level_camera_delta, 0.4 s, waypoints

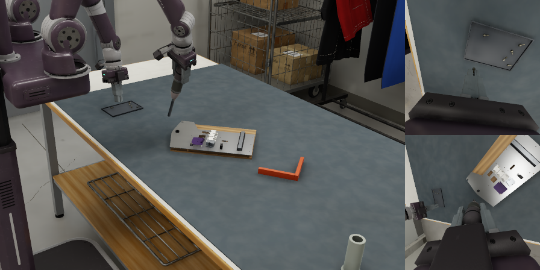R -60 582 1599, -4 91 41, 67 33 -67, 36. L -321 772 1837, 11 98 -18, 73 4 68, 2. Base. Camera 845, 1 45 89, 100 -2 0

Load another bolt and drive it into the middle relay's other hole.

R448506510512493509490 L515500480483446504498 B500500500
